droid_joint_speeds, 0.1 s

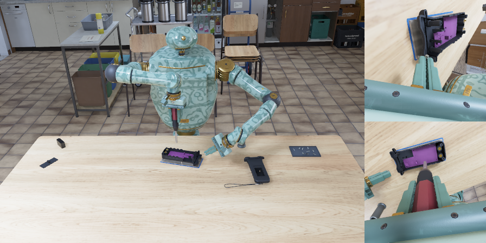R joints 121 18 -98 110 -103 99 -106, 409 -25 244, 0 0 -100, -26 -96 0, 30. L joints 67 54 -81 99 -77 65 -29, 430 135 56, -20 -76 -62, -47 -48 74, 2. Torso joints 263. Base. Camera 1936 128 1078, -87 -7 -48, -6 100 -4

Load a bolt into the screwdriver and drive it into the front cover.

[0.01, -0.52, 0.07, -0.59, 0.12, 0.09, -0.10, 1.00, -0.41, -0.07, 0.38, -0.36, 0.53, 0.30, -2.21, 1.00, 0.000, 0.000, 0.000, 0.00]
